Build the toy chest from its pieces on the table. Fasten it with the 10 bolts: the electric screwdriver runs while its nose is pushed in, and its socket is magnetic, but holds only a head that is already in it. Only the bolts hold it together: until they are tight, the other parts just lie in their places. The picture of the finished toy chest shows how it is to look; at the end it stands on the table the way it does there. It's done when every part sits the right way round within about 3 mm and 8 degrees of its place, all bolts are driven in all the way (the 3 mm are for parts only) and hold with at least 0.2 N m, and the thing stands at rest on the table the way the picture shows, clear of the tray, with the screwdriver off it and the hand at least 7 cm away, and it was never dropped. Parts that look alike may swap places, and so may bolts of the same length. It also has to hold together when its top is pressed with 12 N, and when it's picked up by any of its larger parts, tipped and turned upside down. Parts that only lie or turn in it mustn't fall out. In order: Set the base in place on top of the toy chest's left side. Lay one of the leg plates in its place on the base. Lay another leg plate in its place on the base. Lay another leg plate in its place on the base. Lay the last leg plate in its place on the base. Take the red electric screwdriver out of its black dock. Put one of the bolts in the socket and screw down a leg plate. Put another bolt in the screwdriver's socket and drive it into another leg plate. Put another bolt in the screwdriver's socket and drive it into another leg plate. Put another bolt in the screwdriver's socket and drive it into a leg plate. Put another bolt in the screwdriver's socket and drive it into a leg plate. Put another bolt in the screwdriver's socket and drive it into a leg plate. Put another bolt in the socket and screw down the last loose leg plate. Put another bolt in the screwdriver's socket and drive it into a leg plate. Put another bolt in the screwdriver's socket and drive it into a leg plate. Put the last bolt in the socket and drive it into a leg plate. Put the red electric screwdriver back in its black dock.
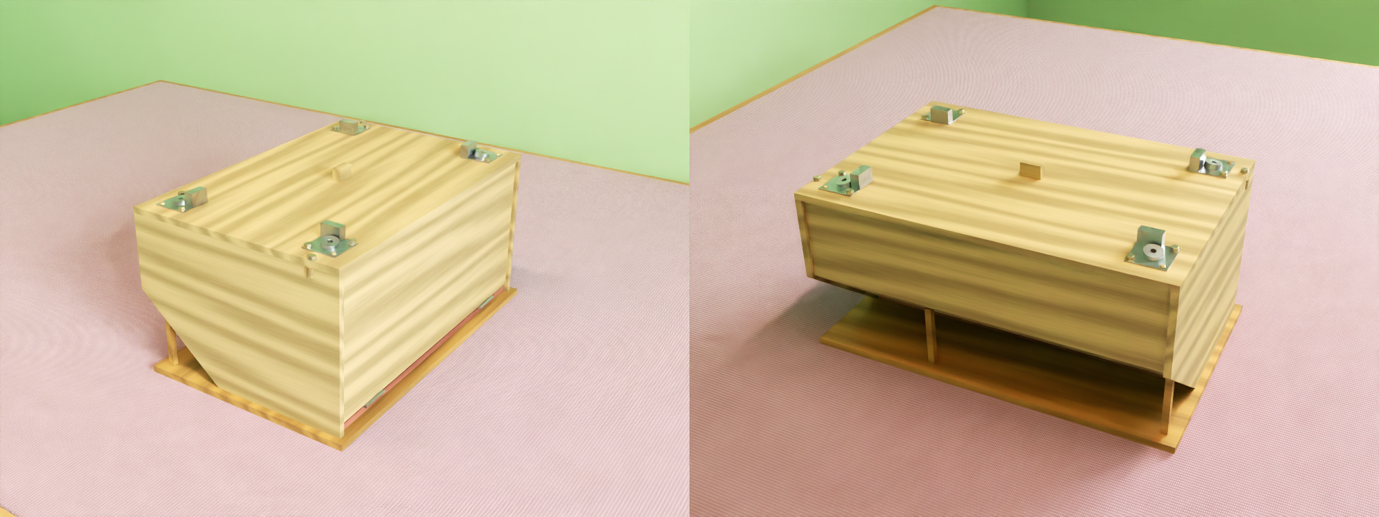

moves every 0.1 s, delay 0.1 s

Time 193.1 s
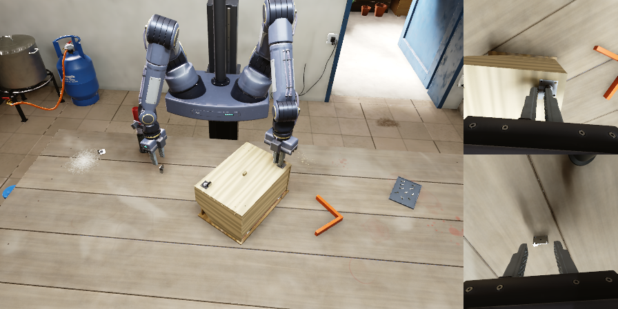C542 R428742511506600497542500591042e447609522 L547716480500600500579500438018e540594527

R500500501
R500504500 L499495501
R500510500 L499489501500501500500
R500515501 L491483503499503502500
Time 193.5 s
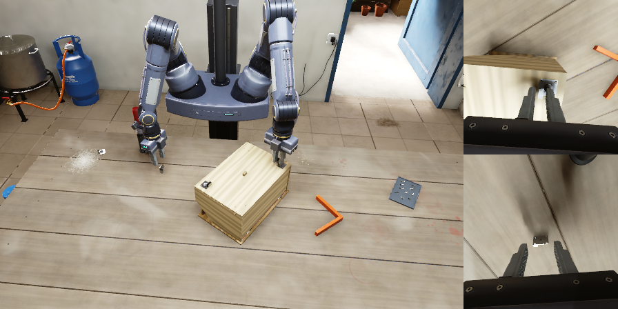C542 R428743510506600497542500591042e446609521 L547715480500600500579500438016e540594528

R500518501 L479480506498506506500
R500517501 L464481510497510510500
R500514500 L452485513496513513500
R500510501 L446487514494515514500
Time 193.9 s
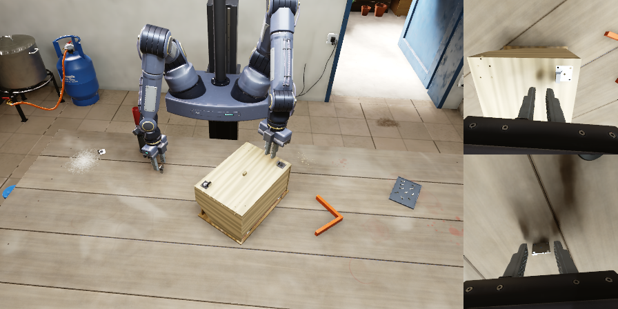C542 R428751511505600497542500591042e441615517 L536707483490599497571505430016e543589535

R500508501500499500460 L445486514493515514504
R500505501500499499460 L446486514492515514500
R500502501499500500460 L446486514492515514500e510497507
L447487514491514514500
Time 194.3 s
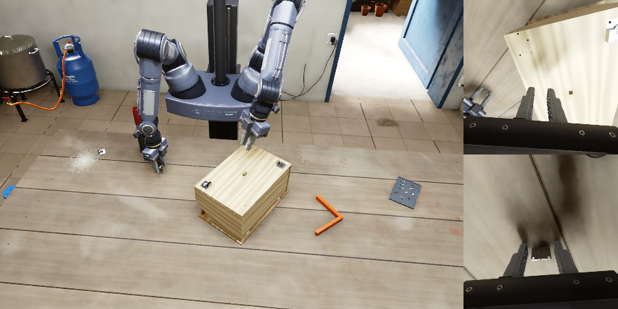C542 R427754511506600498541500591042e438618515 L513702488469595491553509415020e549586541

R500499501500500500500 L446487515490513514500
R500499501500500500490 L450487515490513513500
R500499501500500500490 L453487513490512512500
R500500501500500500490 L463489510491509510503
